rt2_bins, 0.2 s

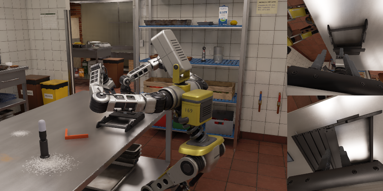R 437 36 89, 5 -8 -100, -27 96 -9, 25. L 382 208 227, -1 -52 -85, 100 -8 4, 50. Base. Camera -840 1381 653, 62 -74 -24, -77 -64 -1

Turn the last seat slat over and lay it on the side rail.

0 128 128 123 111 128 133 208 117 143 129 159 109 77 139 128 128 128
